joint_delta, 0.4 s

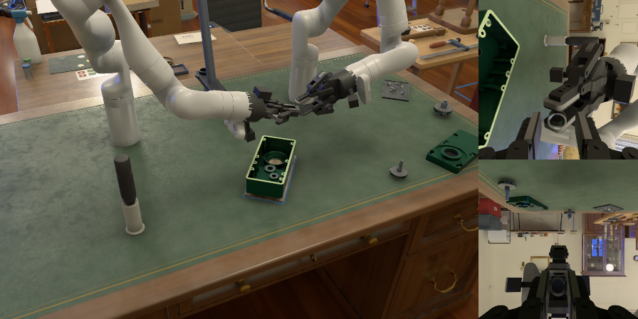R joints -12 49 -40 119 -91 41 164, 424 61 212, 0 95 -30, -100 0 0, 16. L joints -2 40 14 122 -76 86 73, 424 110 219, 0 -95 -30, 0 -30 95, 31. Camera 1319 -482 829, -73 32 -60, 40 91 0

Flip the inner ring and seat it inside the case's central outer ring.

R500500500500500500500484 L501500499499498499499469
